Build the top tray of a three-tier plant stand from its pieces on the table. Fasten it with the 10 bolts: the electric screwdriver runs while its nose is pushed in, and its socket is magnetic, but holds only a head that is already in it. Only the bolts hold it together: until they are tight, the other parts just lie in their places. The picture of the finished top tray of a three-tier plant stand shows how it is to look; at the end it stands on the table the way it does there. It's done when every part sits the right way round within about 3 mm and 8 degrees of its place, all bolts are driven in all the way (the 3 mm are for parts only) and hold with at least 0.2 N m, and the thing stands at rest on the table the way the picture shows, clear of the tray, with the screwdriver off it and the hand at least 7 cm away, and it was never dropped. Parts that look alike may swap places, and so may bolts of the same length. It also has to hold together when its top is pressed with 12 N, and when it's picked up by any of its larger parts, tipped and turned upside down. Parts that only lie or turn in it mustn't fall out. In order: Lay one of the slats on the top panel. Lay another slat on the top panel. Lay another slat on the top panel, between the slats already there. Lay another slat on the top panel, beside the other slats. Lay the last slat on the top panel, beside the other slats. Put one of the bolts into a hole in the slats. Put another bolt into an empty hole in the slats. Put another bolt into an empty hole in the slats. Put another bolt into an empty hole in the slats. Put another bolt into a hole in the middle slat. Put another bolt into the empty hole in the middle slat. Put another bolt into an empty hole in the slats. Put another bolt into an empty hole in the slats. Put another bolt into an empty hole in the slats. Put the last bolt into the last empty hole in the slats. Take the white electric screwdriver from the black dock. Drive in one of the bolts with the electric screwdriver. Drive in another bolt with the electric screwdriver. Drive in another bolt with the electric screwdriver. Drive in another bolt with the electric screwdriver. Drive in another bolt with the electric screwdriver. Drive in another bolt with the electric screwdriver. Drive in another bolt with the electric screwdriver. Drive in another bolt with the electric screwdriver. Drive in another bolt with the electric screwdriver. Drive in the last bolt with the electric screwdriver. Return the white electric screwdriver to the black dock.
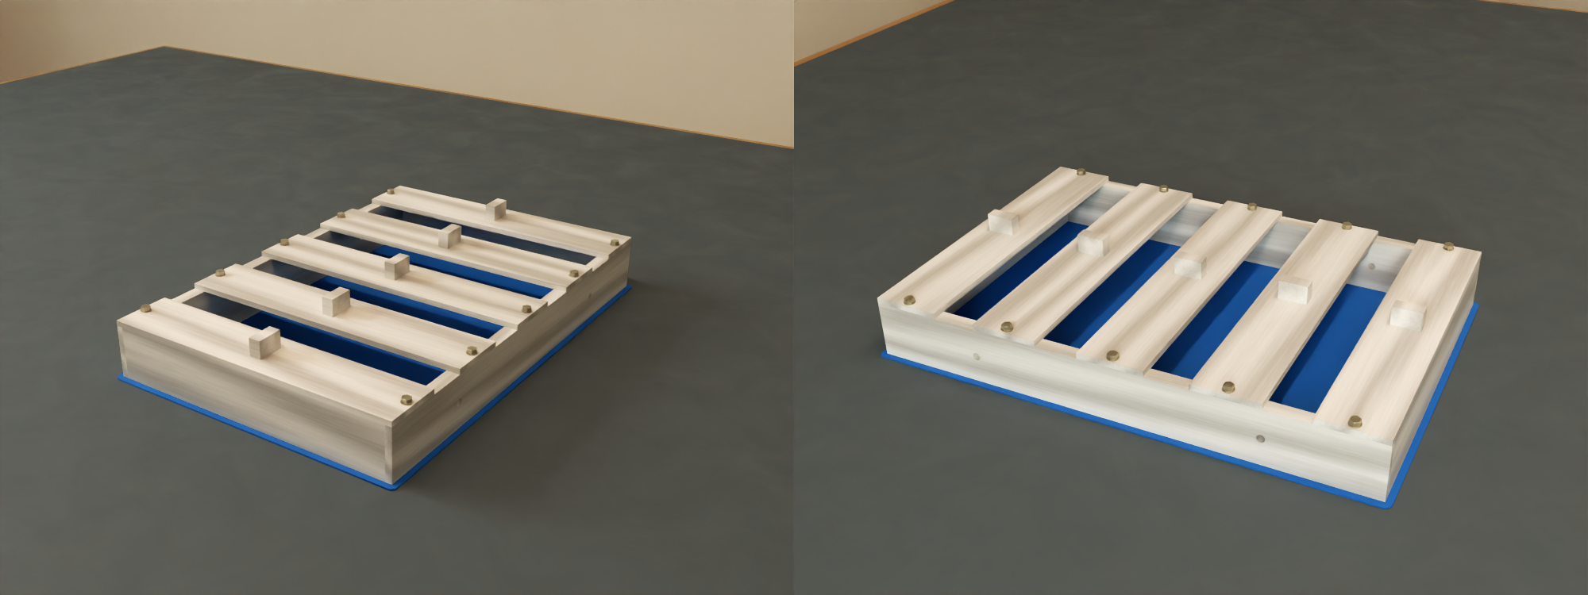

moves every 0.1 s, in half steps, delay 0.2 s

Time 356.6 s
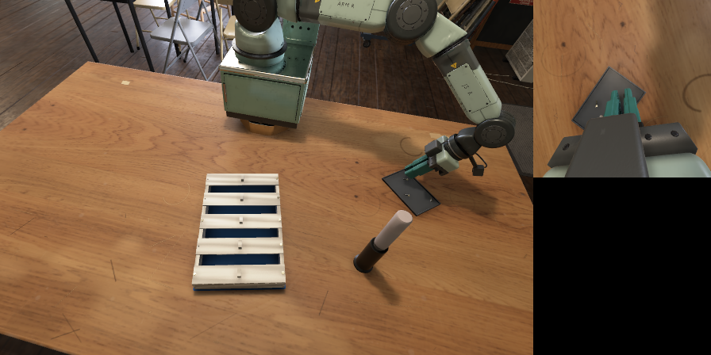C552 R613655379455588515532500595011e583566417

R502516502500500502500
R500512500
R500506500
R500504500
hold
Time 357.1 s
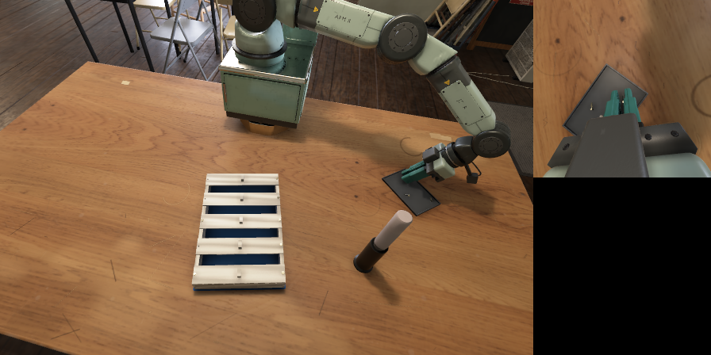C552 R612660379453587515532501595011e582573415

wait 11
R500502500500500500489
hold
hold
hold
hold
hold
